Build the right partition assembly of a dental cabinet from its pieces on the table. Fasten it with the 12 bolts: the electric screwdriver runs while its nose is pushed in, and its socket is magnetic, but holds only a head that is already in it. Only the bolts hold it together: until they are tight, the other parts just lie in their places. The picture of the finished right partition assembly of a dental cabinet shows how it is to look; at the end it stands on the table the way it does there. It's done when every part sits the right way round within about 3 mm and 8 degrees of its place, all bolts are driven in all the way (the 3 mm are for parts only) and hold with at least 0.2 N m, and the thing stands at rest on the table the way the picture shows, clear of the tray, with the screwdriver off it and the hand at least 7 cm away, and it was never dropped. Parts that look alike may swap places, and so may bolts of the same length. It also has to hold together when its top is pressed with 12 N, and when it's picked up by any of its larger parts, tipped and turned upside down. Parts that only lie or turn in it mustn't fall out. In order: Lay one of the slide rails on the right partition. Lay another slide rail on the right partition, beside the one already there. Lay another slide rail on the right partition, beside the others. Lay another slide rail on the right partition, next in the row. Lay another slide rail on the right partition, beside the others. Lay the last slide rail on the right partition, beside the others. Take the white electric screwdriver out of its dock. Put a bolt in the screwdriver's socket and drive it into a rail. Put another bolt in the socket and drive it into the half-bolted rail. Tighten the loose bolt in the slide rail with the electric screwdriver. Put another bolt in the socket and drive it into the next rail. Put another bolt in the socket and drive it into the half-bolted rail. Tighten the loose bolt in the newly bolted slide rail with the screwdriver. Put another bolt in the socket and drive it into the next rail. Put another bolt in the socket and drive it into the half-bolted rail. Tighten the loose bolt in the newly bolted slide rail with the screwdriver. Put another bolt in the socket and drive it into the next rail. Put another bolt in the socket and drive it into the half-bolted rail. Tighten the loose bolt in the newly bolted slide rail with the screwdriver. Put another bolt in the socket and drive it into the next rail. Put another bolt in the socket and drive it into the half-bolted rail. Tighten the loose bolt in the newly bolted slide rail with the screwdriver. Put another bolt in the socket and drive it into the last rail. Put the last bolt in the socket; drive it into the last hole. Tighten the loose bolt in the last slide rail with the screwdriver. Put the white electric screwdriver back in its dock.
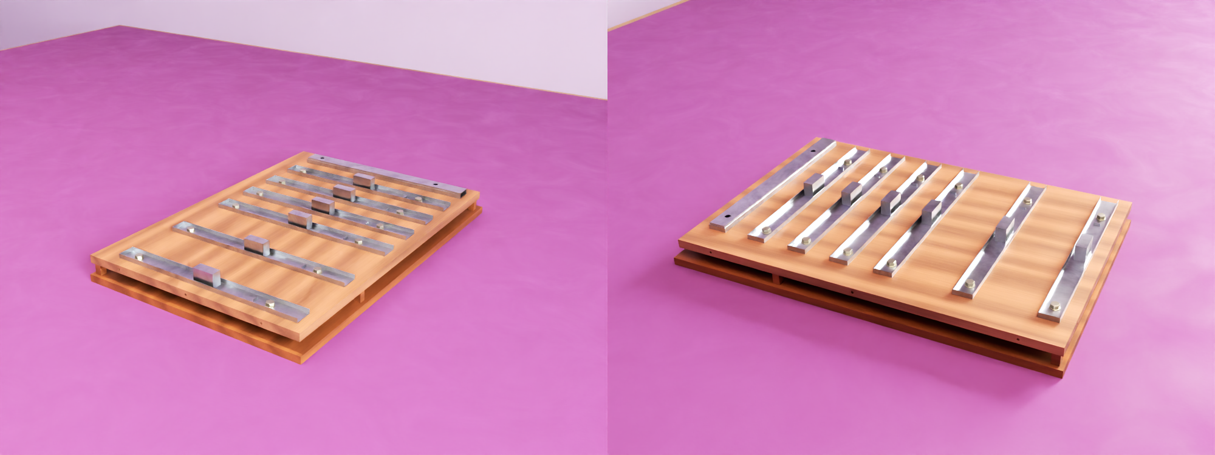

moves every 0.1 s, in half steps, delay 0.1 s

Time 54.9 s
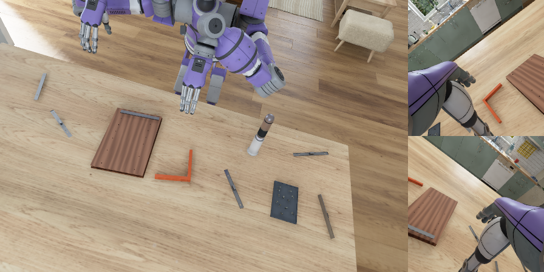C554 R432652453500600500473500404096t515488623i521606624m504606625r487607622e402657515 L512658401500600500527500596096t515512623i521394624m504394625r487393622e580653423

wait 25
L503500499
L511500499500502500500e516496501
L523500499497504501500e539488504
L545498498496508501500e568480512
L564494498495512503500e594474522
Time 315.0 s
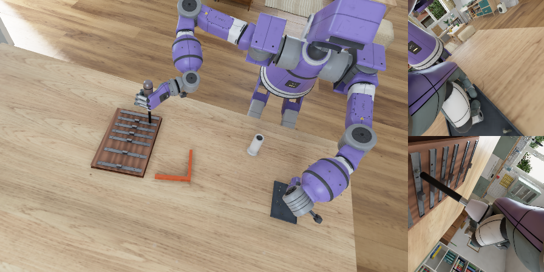C554 R461688423404513525477510403000t535562604i520536570m505535570r491532565e508644501 L618727348505600509445510417000t517464606i518442608m506457574r490460566e650664372

L500504500
L500504500
L500504500
L502506501
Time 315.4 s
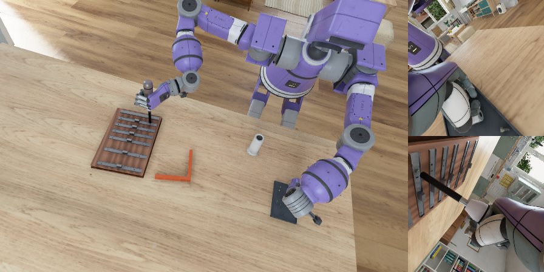C554 R461688423404513525477510403000t535562604i520536570m505535570r491532565e508644501 L618728348505599509445510417000t517464606i518442608m506457574r490460566e650664372

hold
L500504500
L500506500
L500506500t500501501
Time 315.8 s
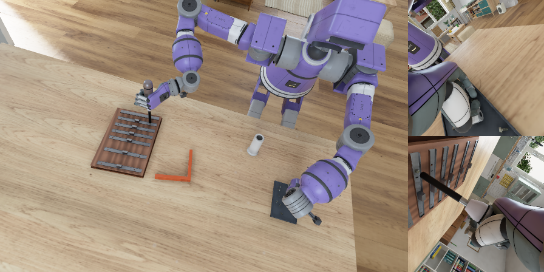C554 R461688423404513525477510403000t535562604i520536570m505535570r491532565e508644501 L618728348505599509445510417000t517464605i518442608m506457574r490460566e650665372

L500500500
hold
Lt500502502
hold
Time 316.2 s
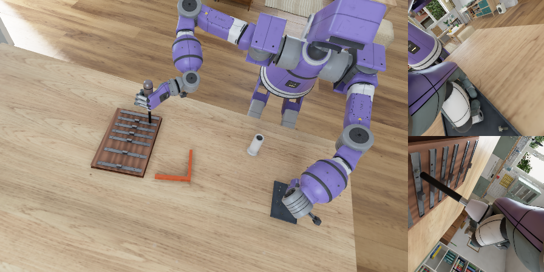C554 R461688423404513525477510403000t535562604i520536570m505535570r491532565e508644501 L618728348505600509445510417000t518464606i518442607m506457574r490460566e650665372

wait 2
Lt501502501
Ri501511489
Lt501503501
L500504500t500497501i501504501
hold
Li501505500
Lt500498500i500505499
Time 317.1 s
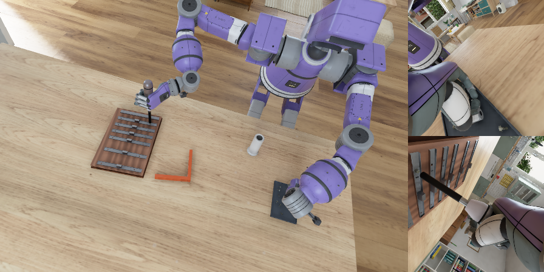C554 R461688423404513525477510403000t535562604i519536570m505535570r491532565e508644501 L618728348505600508445510417000t518461606i519446608m506457574r490460566e649665372

L502502501t500497500
L501496503
L499490502t500501499i500501499
L500486500t500499498i501504498m500500498r500499498
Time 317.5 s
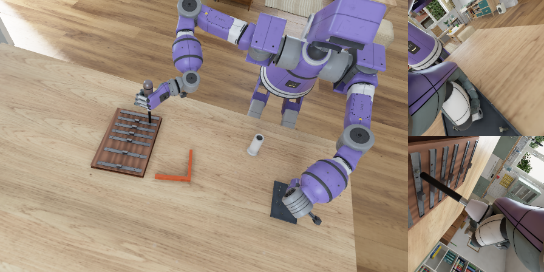C554 R461688423404513525477510403000t535562604i519536570m505535570r491532565e508644501 L618728348505599509445510417000t518460607i519447608m506457574r490460566e650664372

Ri502511488 L501486498t500498497i501505497m500500497r500500497e501484498
Lt501496498m500500497
L500496500m500500497r500500497
Lm500500497r500500497
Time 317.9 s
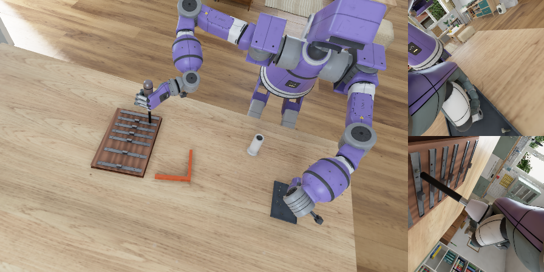C554 R461688423404513525477510403000t535562604i520536570m505535570r491532565e508644501 L618726348505599509445510417000t518461606i519449608m506457571r490460563e650662372

Lm500500497
Lm500500497r500499497
Lm500500497
Lm500500497r500499497
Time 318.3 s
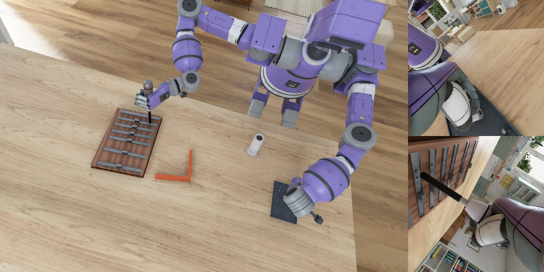C554 R461688423404513525477510403000t535562604i520536570m505535570r491532565e508644501 L618726348505599509445510417000t518461606i519449608m506457567r490459559e650662372

Rm500507487 Lm500500497r500499497
Lm500500497
Lm500499498
Rr500510489 Lr500499499
Lm500498499
Lm500499499
hold
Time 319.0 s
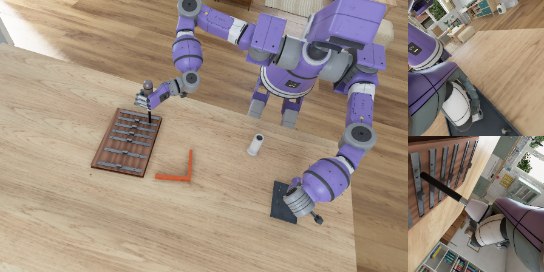C554 R461688423404513525477510403000t535562604i520536570m505536570r491532565e508644501 L618726348505599509445510417000t518461606i519449608m507455562r490457556e650662372

hold
hold
hold
Ri501511488r499509488
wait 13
Rm501507486
R503498499
R506496494499498496500 L500496500
R513496487497494491500i502511488 L497488503500498500500
R528490473495488484500 L489472507501490503500
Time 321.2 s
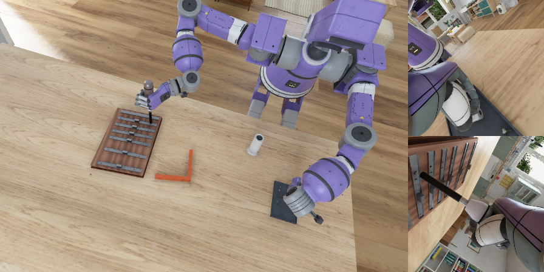C554 R463687421404517522480510403000t535562604i520536570m506535570r491532564e508643501 L617724349505599509446510416000t518461606i519449608m507455562r490457556e650662372

R542488457493480477500 L479460512502480507500
R554492444491474470500 L468454521503468511500e524476491
R559502435493472464500m500507486 L458458530504458514500
R561510430495472465500 L451470532505452516500
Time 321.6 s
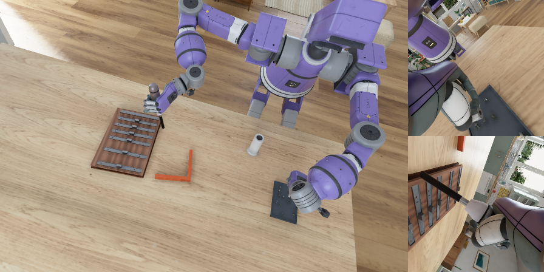C554 R474687409407536505497507400000t535562604i520536570m506535569r491532564e508643501 L611716353496599510464508407000t518461606i519449608m507455562r490457556e655658370

R560516427497472465500 L447486533504448518500
R560520427497472465500 L444496534502446520500e558506490
R559520429498474468500 L446500537499446521500
R560522427502476469500 L446500537499446521500
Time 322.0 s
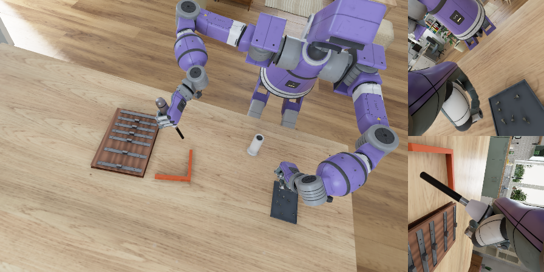C554 R487692393419557487519504402000t535562604i520536570m506535569r491532565e505648495 L598714360480598506501506400000t518461606i519449608m507455562r490457556e667659368

R560524425504476470500 L444502536498446520500
R562528428504476470500m500508487 L443514538494446519500e552512502
R562528432503478472500 L445524539494450519500
R566526433504478474500m500508488 L448534531494456517500
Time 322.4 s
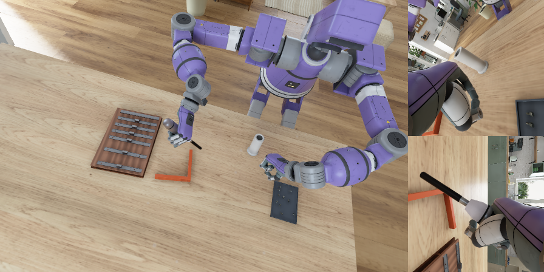C554 R501699377436573476535501407000t535562604i520536570m506535569r491532565e502654482 L586716367468594492538505408000t518461606i519449608m507455562r490457556e677661368

R569528432506478475500 L451540520494464513500
R569526432508478475500e500526429 L460536508495476509500
R571528433508478475500r499510489 L468528500497486508500
R569526437508480477500 L481516494
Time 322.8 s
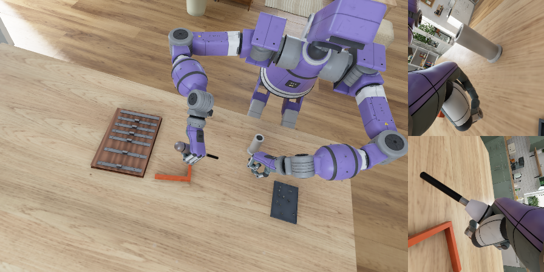C554 R516705362454585472550498413000t535562604i520536570m506535569r491532565e502661466 L577723369464592482555505417000t518461606i519449608m507455562r490457555e675665369

R574532436510480476500 L489510494
R572532435511480478500
R565534443511482480500e521522425
R564534454508484482500
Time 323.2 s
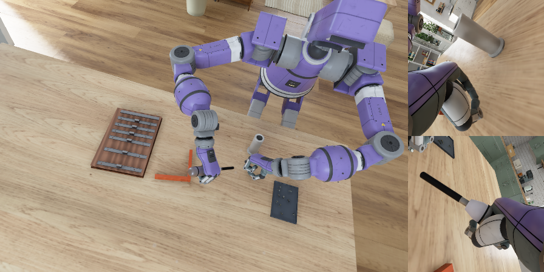C554 R534715348474593475563496422000t535562604i520536570m506535569r491532565e506667449 L575724368464591482555505417000t518461606i519449608m507455562r490457556e674666369

R557530466507486485500r499509488
R548526482505490491500 L500498500
R533522496504496495500
R518514504
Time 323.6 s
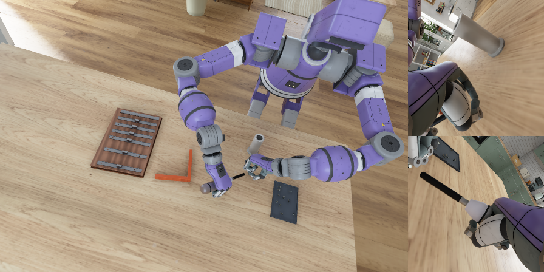C554 R543720344481595477567495426000t535562604i520536570m506535569r491532565e510671442 L576724368463591482555505417000t518461606i519449608m507455562r490457555e674666369

R507506504m499508488
R503500503
hold
hold
hold
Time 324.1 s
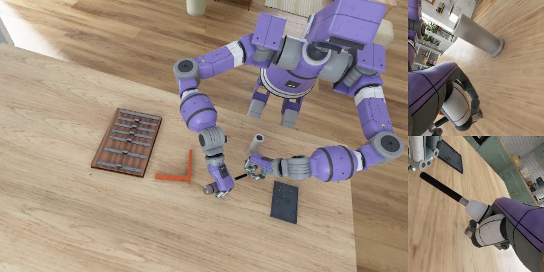C554 R544721345481596477567495426000t535562604i520536570m505535570r491532565e510672442 L575724368463591482555505417000t518461606i519449608m507455562r490457556e674666369

Rm500508489
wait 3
Ri501511488
Rm501507488
hold
hold
Rm500507487
hold
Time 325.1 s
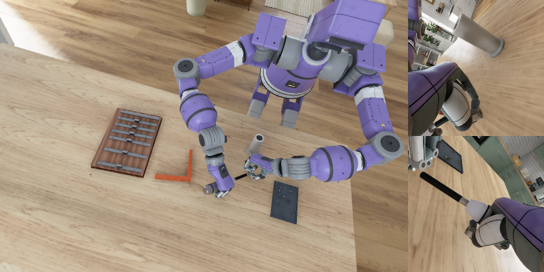C554 R543721345481596477567495426000t535562603i519536570m506536570r491532565e510672442 L575724368463591482555505417000t518461606i519449608m507455562r490457555e674666369

hold
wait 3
L500500500501500503500t500495498i501504498
Rr500509487 L497498497508508521500t501491495i502507495m500500501r500500501e516534508
Ri502510488 L494496492518516546500t501489494i502509494
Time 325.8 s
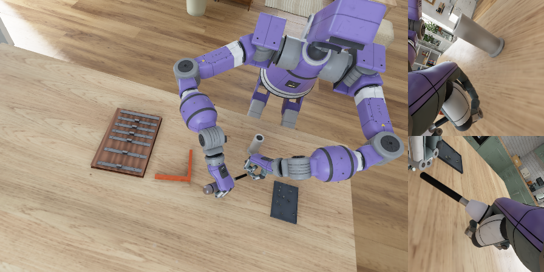C554 R543721345481595477567495426000t535562603i519536570m505535569r491532565e510672442 L575724368461590483554508416000t518461606i519448608m507455562r490457556e676669370

L495496490525516559500i501510494
L497500489528514562500i501510494
L496500492521510545500m500500499r500500499e492564531
L495498496512504521500
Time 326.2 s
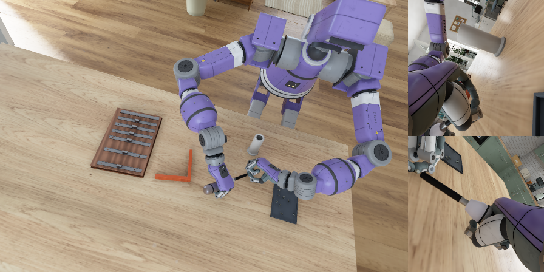C554 R544721345481595477567495426000t535562603i520536570m506535569r491532564e510672442 L573723367426567505533543416000t517461606i519449608m507455563r490457556e678688377

L494494498
L496498499502502501500
Rr499509488 L497498497501502496500
L499500497503504492500
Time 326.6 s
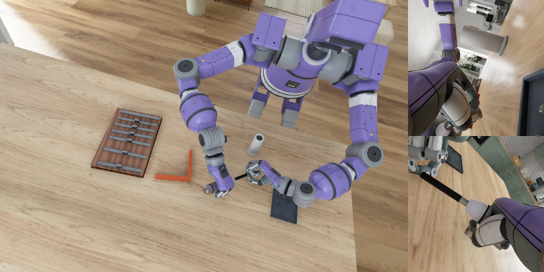C554 R543721345481596477567495426000t535562603i520536570m505535569r491532564e510672442 L572722367424565508531546417000t517461606i519449608m507455562r490457555e675688377

L498500499505508485500
L496500499509512478500
L496498499511512472500
R503498499500498500500 L498496499512514470500
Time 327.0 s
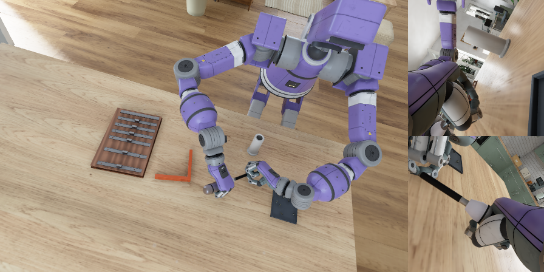C554 R543721345481596477567495426000t535562603i520536570m505535569r491532564e510672442 L572722367436575517532546417000t517461606i519449608m507455562r490457555e668684375

Rm500508488 L498496499511512472500
L498496499508510475500
L498496499503508478500
Ri502510487 L498496499497502476500
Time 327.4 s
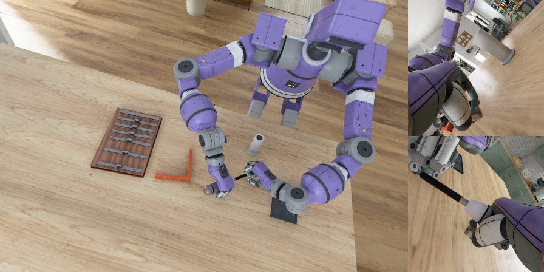C554 R544721344482595477567495426000t535562603i520536570m505535569r491532564e510672442 L572722367451583526533546418000t517461606i519449608m507455562r490457555e658678374

L496498501476490469500e512456483
L495500503455476464500
L496500505442468460500
L496498507436466458500e499386483
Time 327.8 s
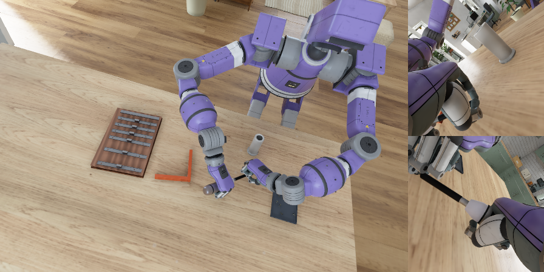C554 R544721344481595477567495426000t535562603i520536570m505535569r491532564e510672442 L572722366471596502551517416000t517461606i519449608m507455562r490457555e662665369

L494500506434464457500
L494502506431462454500
L495502503444468465500
Ri501510487 L498500499472484482500t502489493i502509494
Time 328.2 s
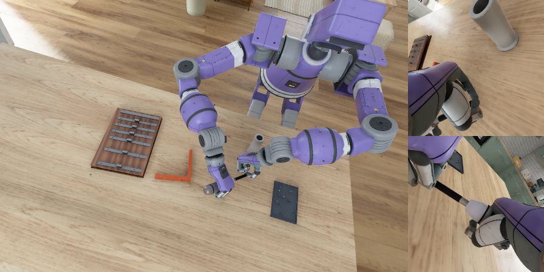C554 R543721345481595476567495426000t535562603i520536570m505535569r491532564e510672442 L573722365511586450567456440000t518461606i519449608m507455562r490457555e649640372

L501500498491494495500
hold
hold
Rm500508489
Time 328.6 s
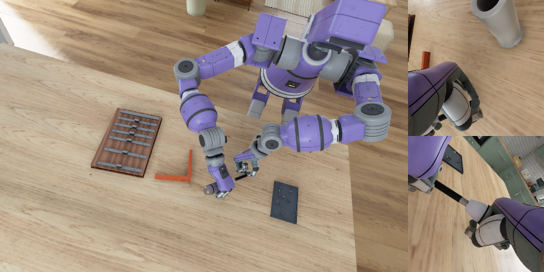C554 R544721344481595477567495426000t535562603i520536570m505535569r491532564e510672442 L573722365514583447568452444000t518461606i519449608m507455562r490457555e647639373

L500500500502502501500t501491495i501507496
L502500501507504504500t501493496i501506497
L504500501509504505500t501494496i501505497
L505502504t501495497i501504498
L506504506504502501500i501503498
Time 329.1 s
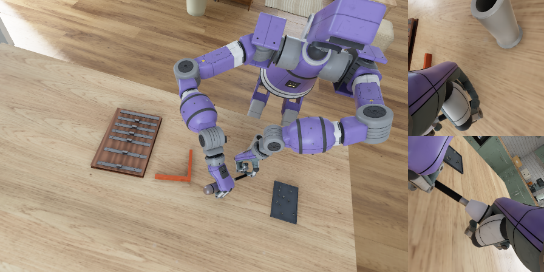C554 R544721344481595477567495426000t535562603i520536570m505535569r491532564e510672442 L573722365511586450567457440000t518461606i519449608m507455562r490457555e650640372

L512506508505502504500
L516508509516510514500t501496498m500500501r500500501e543520485
Re500496500 L516506508532524532500t500497499i500503499
Rr500510489 L517504506544532546500m500500502r500500502
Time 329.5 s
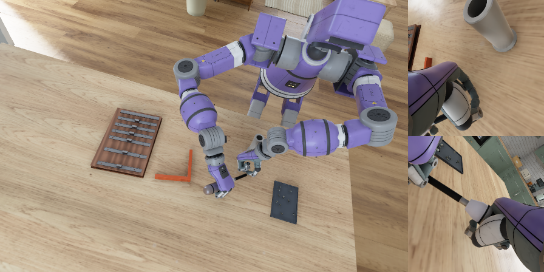C554 R544721345482595477567495426000t535562603i520536570m505535569r491532564e510672442 L575724368502591458566467433000t518460606i520450607m507455563r490457556e659646369

L516504501549536556500m500501502r500501501
L515512501543530550500r500501501
L506504496522514528500r500501501
Lm500500501
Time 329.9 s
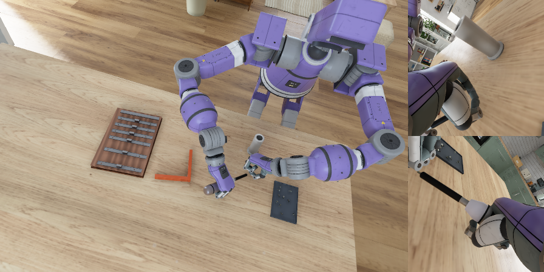C554 R544721344481595477567495426000t535562603i520536570m505535569r491532565e510671442 L577725369463592490553512416000t518460606i519450607m507456565r490458557e674668369

Rr499509488
hold
R500498500
hold
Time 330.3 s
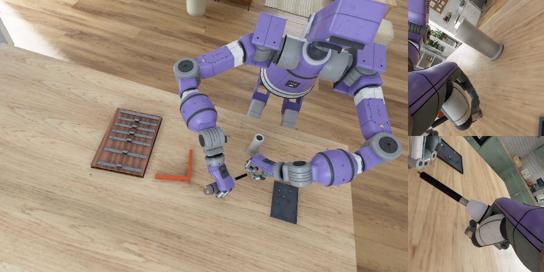C554 R544721344482595477567495426000t535562603i520536570m505535569r491532565e510671442 L577725369462592491552514416000t518460606i519450607m507456565r490458558e674668369

Li500502499m500500501r500500501
hold
hold
hold
Ri502510488
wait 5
Rm501508488
hold
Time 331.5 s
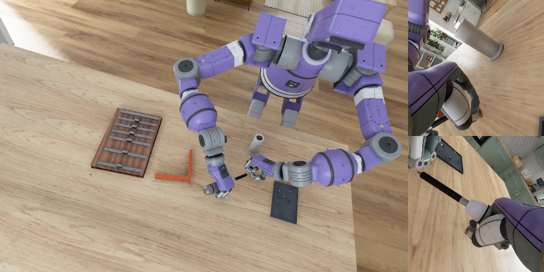C554 R544721344482595477567495426000t535562603i520536570m506535569r491532565e510671442 L577725369462592491552514416000t518460606i519450607m507456566r490458559e674668369

hold
hold
Rm500508488r499509487
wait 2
Ri501510487
hold
Rm500508488
hold
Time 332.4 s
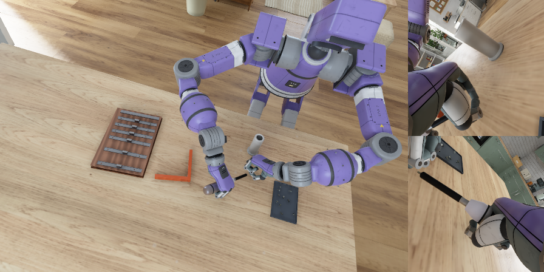C554 R544721344482595477567495426000t535562603i520536570m506535569r491532564e510671442 L577725369462592491552514416000t518460606i519450607m507456566r490458559e674668369

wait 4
Rr499509488
Le503522505
Rm499508488 Le504544512
L501500503e503556516
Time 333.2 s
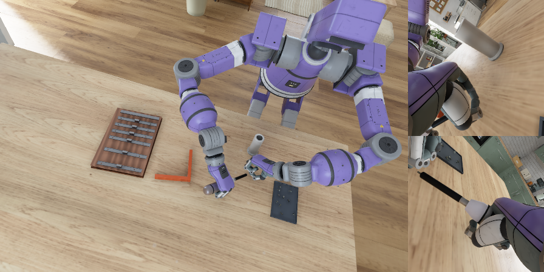C554 R544721344482595477567495426000t535562603i520536570m506535569r491532564e510671442 L577725369462592491552514416000t518460606i519450607m507456566r490458559e675673371

Le498556518
Le495556522
Rm500508488 Le491554522
Le487554525
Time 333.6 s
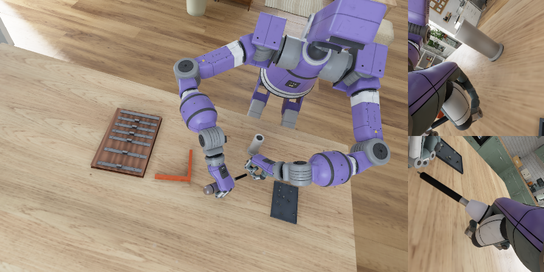C554 R544721344482595477567495426000t535562603i520536570m505535569r491532564e510671442 L577725369462592491552514416000t518460606i519450607m507456566r490458559e674685375

Rr500510488 L500500500e482552528
Le484538522
Ri502510488
Rm501508488
